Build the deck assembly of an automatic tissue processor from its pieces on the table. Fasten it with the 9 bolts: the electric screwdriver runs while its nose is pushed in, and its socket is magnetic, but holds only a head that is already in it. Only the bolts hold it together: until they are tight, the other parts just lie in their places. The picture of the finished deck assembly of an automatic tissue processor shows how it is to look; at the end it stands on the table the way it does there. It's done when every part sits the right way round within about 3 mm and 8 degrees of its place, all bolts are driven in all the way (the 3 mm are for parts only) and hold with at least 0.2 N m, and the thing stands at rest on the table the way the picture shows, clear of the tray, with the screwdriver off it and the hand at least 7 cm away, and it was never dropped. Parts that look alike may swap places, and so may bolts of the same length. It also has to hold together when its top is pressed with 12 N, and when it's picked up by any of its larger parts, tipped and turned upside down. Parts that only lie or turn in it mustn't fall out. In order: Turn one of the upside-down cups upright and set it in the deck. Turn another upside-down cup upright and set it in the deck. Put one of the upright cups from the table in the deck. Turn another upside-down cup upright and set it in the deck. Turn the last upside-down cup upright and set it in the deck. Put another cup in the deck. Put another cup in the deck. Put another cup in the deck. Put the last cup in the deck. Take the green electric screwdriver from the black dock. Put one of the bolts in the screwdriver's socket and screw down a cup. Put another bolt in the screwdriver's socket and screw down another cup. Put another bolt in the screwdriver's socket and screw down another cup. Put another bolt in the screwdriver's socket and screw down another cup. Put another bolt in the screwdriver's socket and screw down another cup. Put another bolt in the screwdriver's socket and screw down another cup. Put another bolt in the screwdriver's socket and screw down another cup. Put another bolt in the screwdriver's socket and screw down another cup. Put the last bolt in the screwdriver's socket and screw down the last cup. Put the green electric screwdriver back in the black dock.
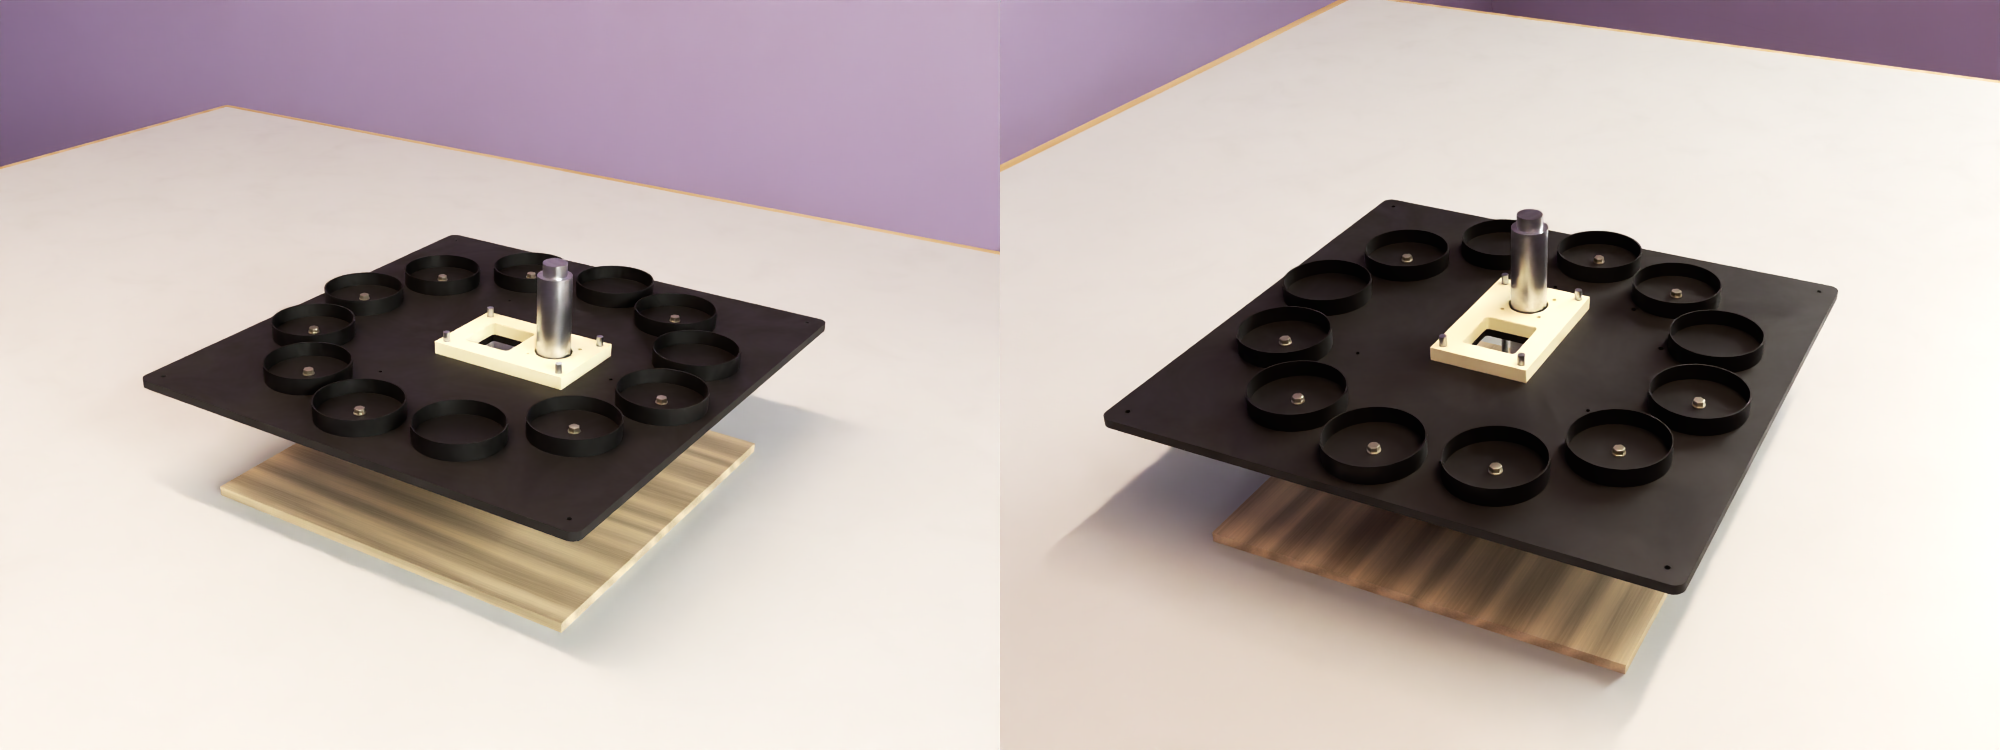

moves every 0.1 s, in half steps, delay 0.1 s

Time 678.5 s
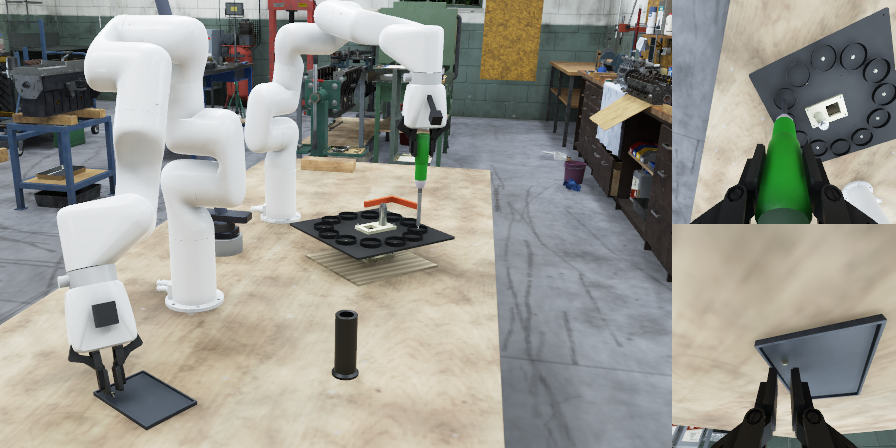C517 R412643487522591466584500554012e422512567 L554577652501600500401501484034e480514729

hold
hold
hold
hold
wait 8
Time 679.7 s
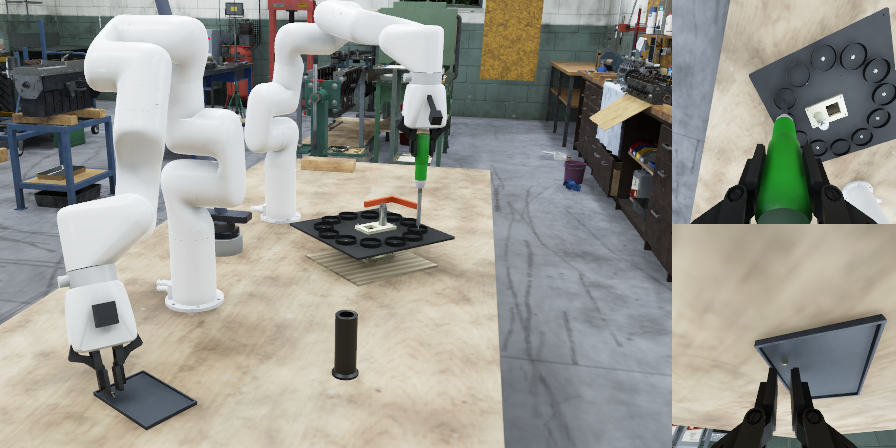C517 R412643487522591466584500554012e422512567 L554577652501600500401501484034e480514729

hold
hold
hold
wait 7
L498502501
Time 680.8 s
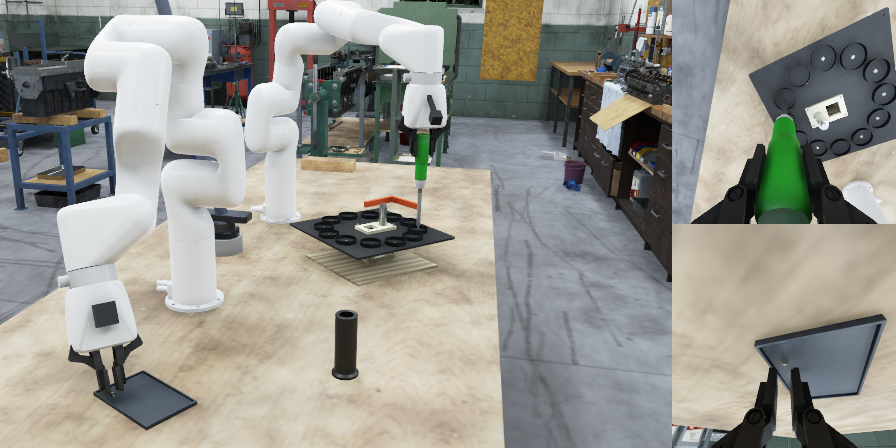C517 R412643487522591466584500554012e422512567 L554577652501600500401501484034e480514729

L496504501
L498506501
L500504500
L500504500
